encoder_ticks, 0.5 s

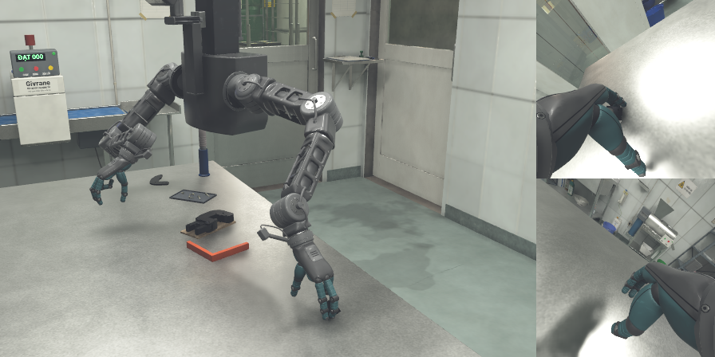R joints 44 15 -71 112 6 -108 83, 457 16 92, 7 -2 -100, 97 -25 7, 57, tips 15 11 125, 23 82 126, 6 83 125, -10 40 66. L joints 42 90 -76 69 63 -51 88, 348 820 17, 0 -6 -100, -2 -100 6, 96, tips 15 12 123, 24 -104 124, 6 -108 125, -10 -41 66. Torso joints 298. Base. Camera 1191 1660 700, -62 -73 -30, -76 65 -1
2553,2219,1243,3323,2118,820,2991,57,15,11,125,23,82,126,6,83,125,-10,40,66,2531,3068,1184,2831,2763,1471,3055,96,15,12,123,24,-104,124,6,-108,125,-10,-41,66,298,0,0,2048

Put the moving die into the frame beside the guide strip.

2553,2220,1242,3325,2117,820,2990,58,15,11,125,23,83,126,6,84,125,-10,40,66,2527,3089,1194,2961,2706,1411,3164,96,15,12,123,23,-106,125,6,-104,126,-10,-41,66,298,0,0,2048
